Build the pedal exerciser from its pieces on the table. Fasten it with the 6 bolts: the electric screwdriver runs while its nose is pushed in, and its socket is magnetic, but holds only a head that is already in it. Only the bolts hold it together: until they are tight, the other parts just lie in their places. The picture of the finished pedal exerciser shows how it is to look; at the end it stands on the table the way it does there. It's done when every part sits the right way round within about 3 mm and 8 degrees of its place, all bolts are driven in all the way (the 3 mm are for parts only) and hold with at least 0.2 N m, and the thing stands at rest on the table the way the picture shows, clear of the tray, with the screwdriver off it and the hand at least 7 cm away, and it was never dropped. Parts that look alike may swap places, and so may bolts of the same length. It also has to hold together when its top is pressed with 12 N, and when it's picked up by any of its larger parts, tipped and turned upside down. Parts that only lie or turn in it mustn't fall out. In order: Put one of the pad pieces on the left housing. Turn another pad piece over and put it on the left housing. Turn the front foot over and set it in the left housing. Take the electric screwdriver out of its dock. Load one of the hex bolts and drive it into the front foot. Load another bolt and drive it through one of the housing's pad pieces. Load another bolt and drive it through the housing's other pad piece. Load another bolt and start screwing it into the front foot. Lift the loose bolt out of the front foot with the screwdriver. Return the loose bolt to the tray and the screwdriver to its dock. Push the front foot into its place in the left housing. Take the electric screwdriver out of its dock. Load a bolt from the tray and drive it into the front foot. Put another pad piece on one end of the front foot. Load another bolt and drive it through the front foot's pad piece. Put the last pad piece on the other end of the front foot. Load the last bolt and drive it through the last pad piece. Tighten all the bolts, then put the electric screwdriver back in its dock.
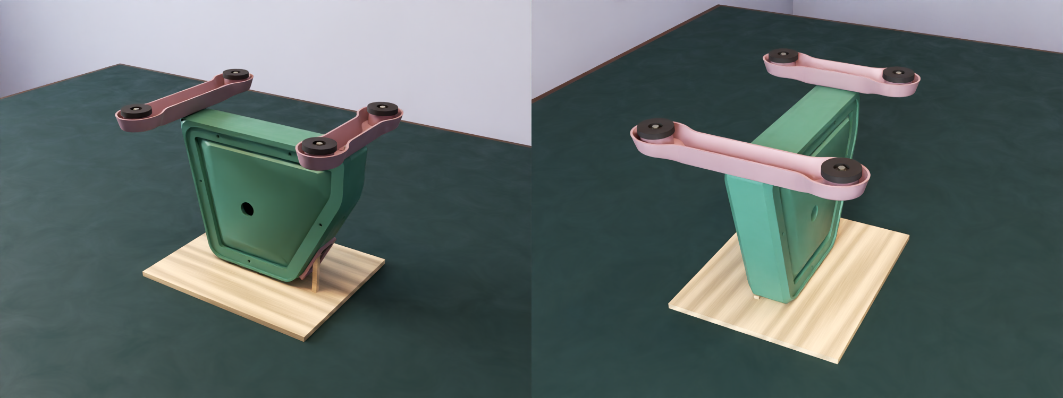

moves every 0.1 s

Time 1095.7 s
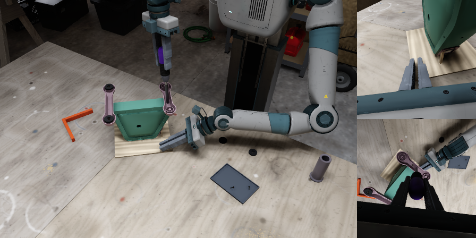C544 R490660482506599486566486426033e428586553 L485738460415553494493500600008e627698460

hold
hold
R498501504
R497502505500499498500
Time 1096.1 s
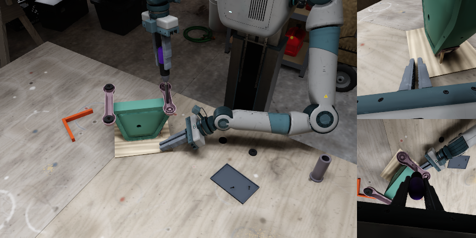C544 R489660482506599486566485426033e428586554 L485738459415553494493500600008e627698460

R497502507
R496502508499499498500
R496503509498500497500
hold
